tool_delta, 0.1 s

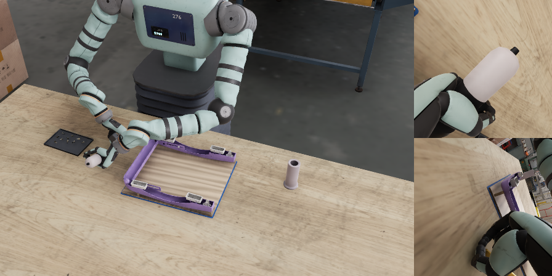R -308 1132 1287, -9 95 -29, 97 2 -23, 0, tips 15 34 90, 16 44 91, 5 38 52. L -391 1068 1173, -97 5 23, 5 -91 41, 0, tips 13 -32 102, 17 -37 103, 3 -36 101. Base. Camera 1132, 0 64 77, 100 -1 0

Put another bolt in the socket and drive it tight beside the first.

R501500501500500500500t501511494i503489492m500500500 L496501500500500500500t507484494i497522485m500500500
